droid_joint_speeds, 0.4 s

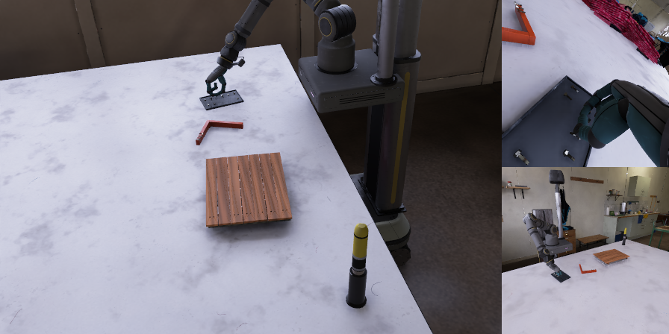R joints 65 56 42 109 14 8 -62, 488 -113 774, -4 21 -98, 99 16 0, 0, tips 15 32 90, 16 43 92, 5 38 53. Torso joints 532. Base. Camera 617 1750 1802, -10 -80 -59, -98 17 -6

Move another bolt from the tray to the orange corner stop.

[0.02, -0.09, 0.02, 0.03, 0.02, 0.05, 0.04, 1.00, 0.000, 0.000, 0.000, 0.000, 0.000, 0.000, 0.000, 0.000, 0.000, 0.000, 0.000, 0.000, 0.000]
